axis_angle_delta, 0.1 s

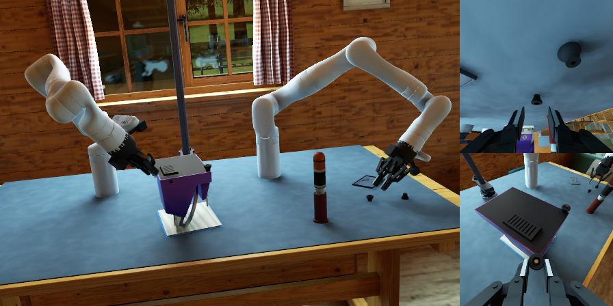R 554 -105 232, -47 48 -74, 70 72 2, 23. L 424 648 60, 11 -66 -74, 99 17 0, 38. Camera 1786 22 599, -96 8 -27, 11 99 -8

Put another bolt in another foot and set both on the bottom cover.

right position: 0.0 0.0 0.0; gripper: 0.0
left position: 0.1 -0.5 -0.5; gripper: 3.5
